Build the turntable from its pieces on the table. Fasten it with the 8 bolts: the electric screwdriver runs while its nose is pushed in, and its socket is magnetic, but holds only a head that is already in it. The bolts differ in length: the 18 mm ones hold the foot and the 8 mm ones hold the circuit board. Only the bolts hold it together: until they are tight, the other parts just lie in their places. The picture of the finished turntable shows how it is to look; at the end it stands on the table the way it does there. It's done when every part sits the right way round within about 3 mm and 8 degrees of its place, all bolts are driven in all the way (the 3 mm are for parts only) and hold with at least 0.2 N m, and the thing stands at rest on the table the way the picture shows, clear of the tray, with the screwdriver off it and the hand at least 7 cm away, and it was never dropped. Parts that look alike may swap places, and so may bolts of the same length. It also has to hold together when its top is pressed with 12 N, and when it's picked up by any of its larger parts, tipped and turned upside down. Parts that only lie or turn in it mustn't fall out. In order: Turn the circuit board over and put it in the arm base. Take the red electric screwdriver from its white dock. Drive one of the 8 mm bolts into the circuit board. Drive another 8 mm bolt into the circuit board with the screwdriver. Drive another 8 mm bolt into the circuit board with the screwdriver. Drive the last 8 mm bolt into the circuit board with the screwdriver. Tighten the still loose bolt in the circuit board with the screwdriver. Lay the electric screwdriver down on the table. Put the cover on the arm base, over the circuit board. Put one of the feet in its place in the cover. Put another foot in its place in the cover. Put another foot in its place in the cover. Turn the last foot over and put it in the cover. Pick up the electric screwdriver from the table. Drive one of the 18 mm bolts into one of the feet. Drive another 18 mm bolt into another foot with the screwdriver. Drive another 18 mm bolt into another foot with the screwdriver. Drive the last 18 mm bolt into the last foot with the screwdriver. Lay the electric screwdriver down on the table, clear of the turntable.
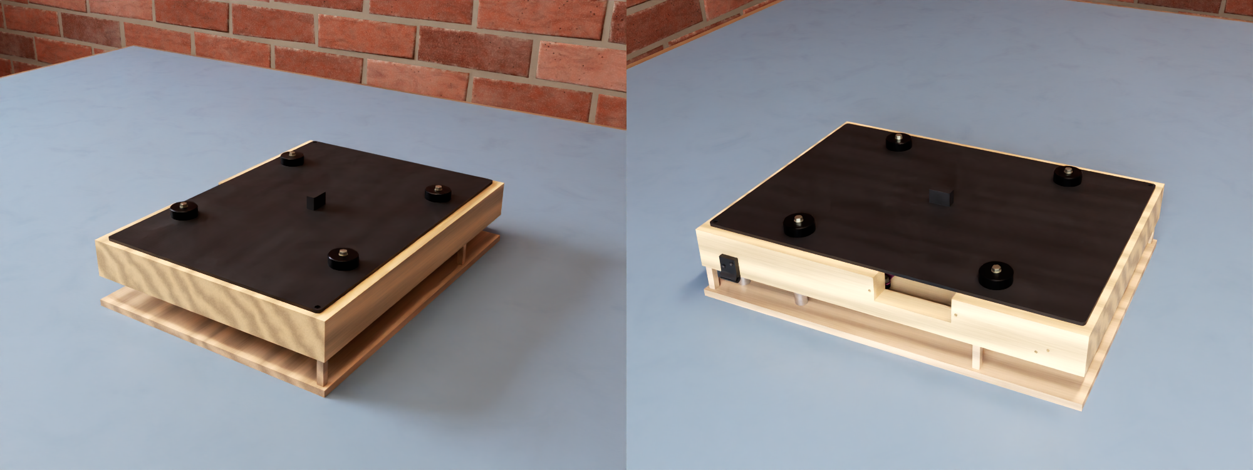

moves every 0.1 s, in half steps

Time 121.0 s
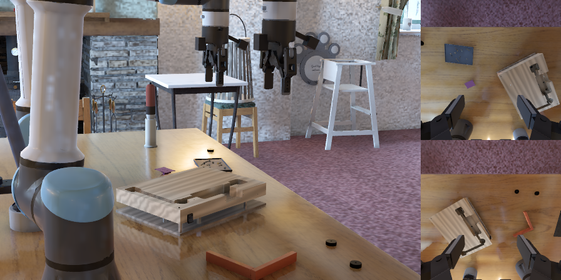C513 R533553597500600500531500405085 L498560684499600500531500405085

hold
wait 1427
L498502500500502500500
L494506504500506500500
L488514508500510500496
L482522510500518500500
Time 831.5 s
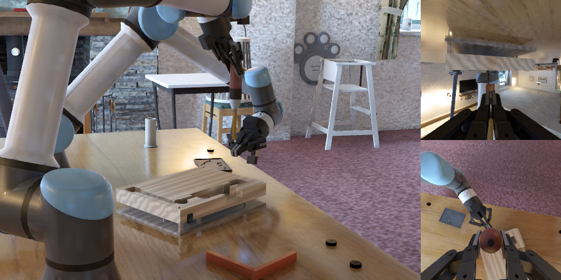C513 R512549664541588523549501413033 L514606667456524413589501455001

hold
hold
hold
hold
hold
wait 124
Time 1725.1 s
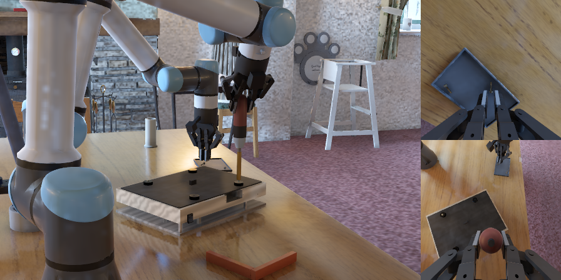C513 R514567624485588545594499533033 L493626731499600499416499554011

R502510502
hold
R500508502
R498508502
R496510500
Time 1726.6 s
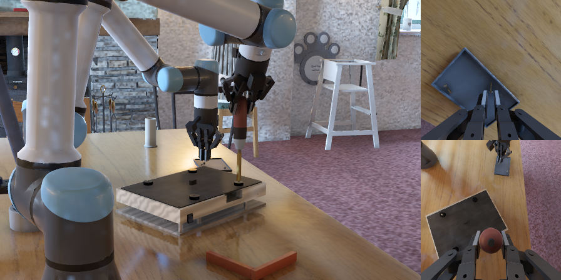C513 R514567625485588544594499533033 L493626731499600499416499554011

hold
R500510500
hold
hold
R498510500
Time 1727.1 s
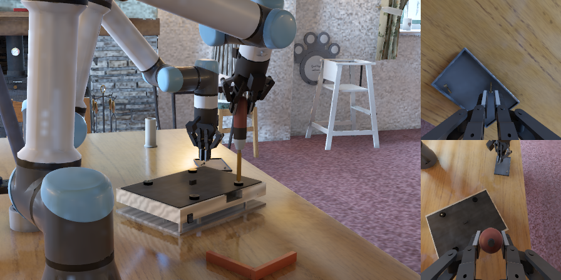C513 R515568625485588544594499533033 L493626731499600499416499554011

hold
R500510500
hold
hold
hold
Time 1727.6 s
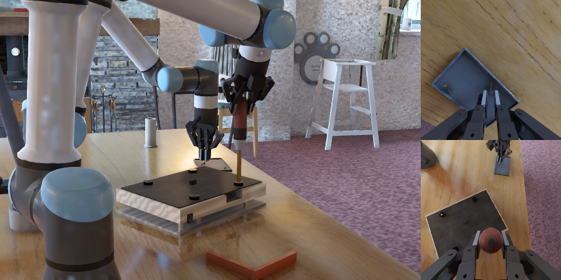C513 R515568625485588544594499533033 L493626731499600499416499554011

hold
hold
R500510500
hold
hold
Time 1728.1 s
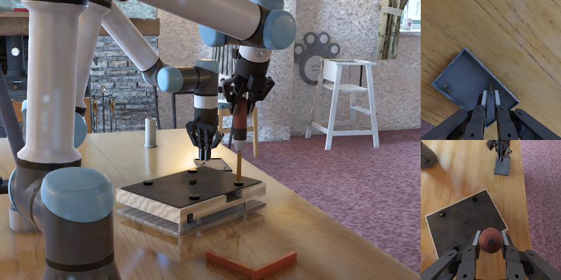C513 R515568625485588544594499533033 L493626731499600499416499554011

R498510500
hold
hold
R500510500
hold
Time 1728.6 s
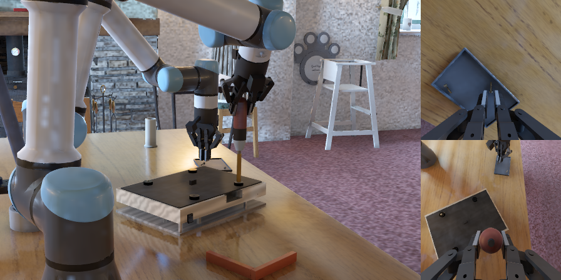C513 R514568625485588544594499533033 L493626731499600499416499554011

hold
hold
hold
hold
R500510500
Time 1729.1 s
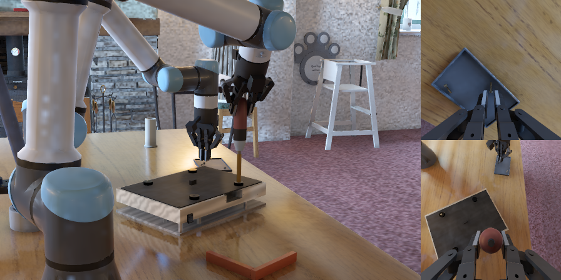C513 R514568625485588544594499533033 L493626731499600499416499554011

hold
hold
hold
hold
hold
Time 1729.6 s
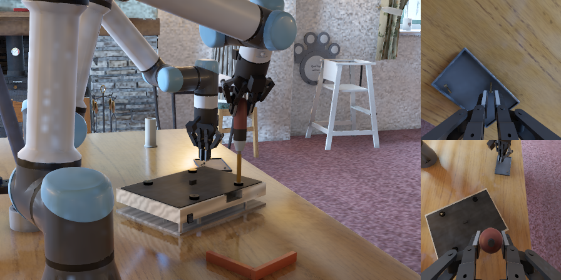C513 R515569625485588544594499534033 L493626731499600499416499554011

hold
hold
R500510500
hold
hold
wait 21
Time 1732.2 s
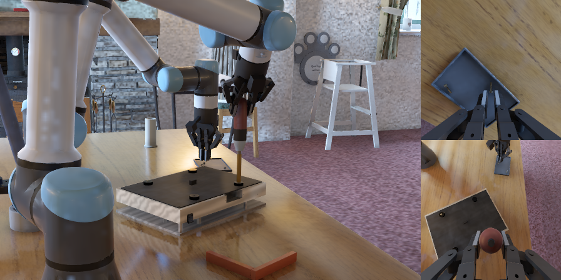C513 R515569625485588544594499533033 L493626731499600499416499554011

hold
hold
hold
hold
hold
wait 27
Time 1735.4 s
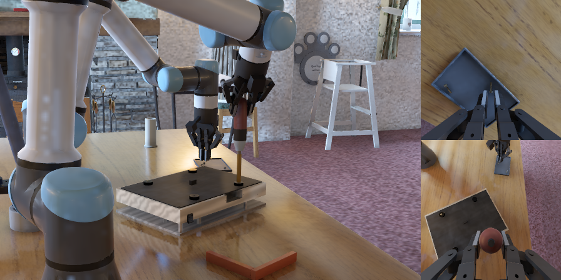C513 R515569625485588544594499533033 L493626731499600499416499554011

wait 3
R498506500
R498500500
R500494500
R500490500
R500482500
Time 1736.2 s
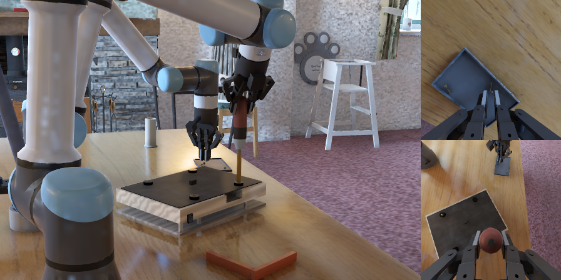C513 R514567625485588544594499533033 L493626731499600499416499554011

R498470500
R500472500
R500476500
R500484500
hold
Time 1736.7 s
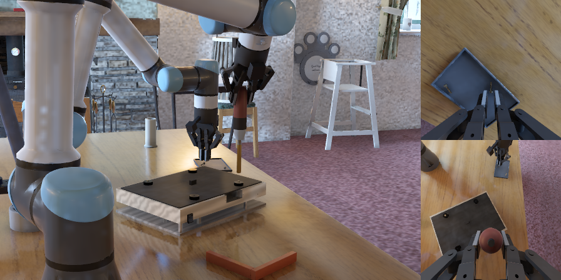C513 R514561625486588544594499533033 L493626731499600499416499554011

hold
hold
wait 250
L500504500
L498508500
L498508498
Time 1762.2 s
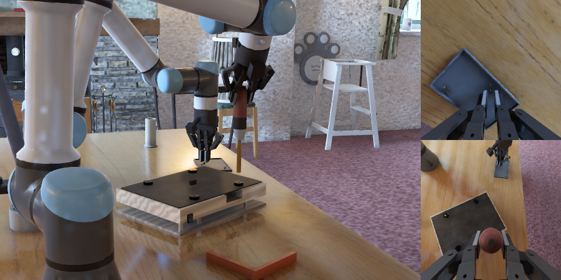C513 R514561625485588544594499533033 L493627731499600499416499554011

L500508498
L500508500
L500508500
L500508500
L498508500
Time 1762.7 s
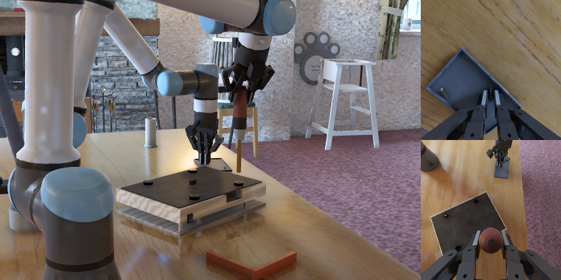C513 R514561625485588544594499533033 L493629731499600499416499554011

L498506500
L500500500
hold
hold
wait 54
L498500500500500500489
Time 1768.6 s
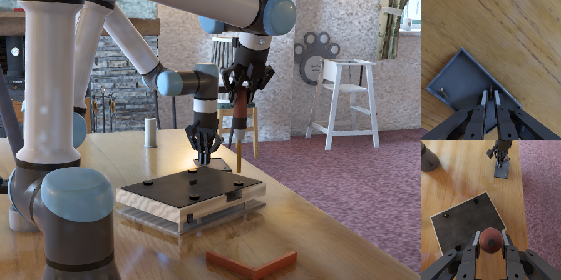C513 R514561625485588544594499533033 L493629731499600499416499554011

hold
hold
hold
L502498500
L504490500
